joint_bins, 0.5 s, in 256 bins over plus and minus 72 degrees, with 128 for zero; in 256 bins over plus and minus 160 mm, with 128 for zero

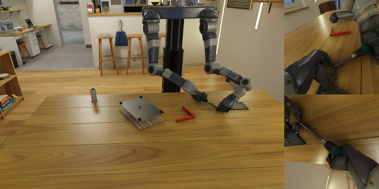R joints -15 27 -29 55 -115 84 -92, 311 169 43, -59 81 -3, -7 -9 -99, 0, tips 35 64 103, 20 38 68, 5 37 68, -9 33 64, -22 31 61. L joints 18 26 7 56 39 -91 -68, 466 215 -5, -30 -27 -91, -66 76 -1, 3, tips 19 -33 105, 20 -58 107, 7 -44 69, -10 -41 61, -22 -40 56. Torso joints 620. Base. Camera 1568 -333 677, -90 3 -44, 4 100 -2

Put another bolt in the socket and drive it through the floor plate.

132 123 127 140 126 132 134 0 128 128 128 128 128 128 128 128 128 128 128 127 128 128 128 125 115 133 154 130 133 153 0 127 125 128 127 128 128 127 129 132 128 129 132 128 129 131 128 128 128 128
